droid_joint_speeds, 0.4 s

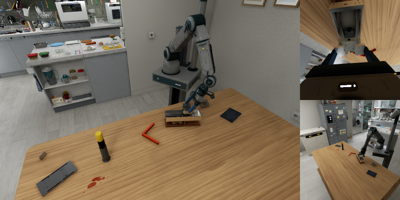R joints -53 40 6 112 -43 48 -33, 375 312 142, 29 -39 -87, 81 59 1, 85. Torso joints 572. Base. Camera 1205 577 811, -66 -47 -59, -57 82 -2

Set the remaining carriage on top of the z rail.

[0.00, 0.05, -0.01, 0.00, -0.04, -0.04, 0.01, 0.32, 0.000, 0.000, 0.000, 0.000]
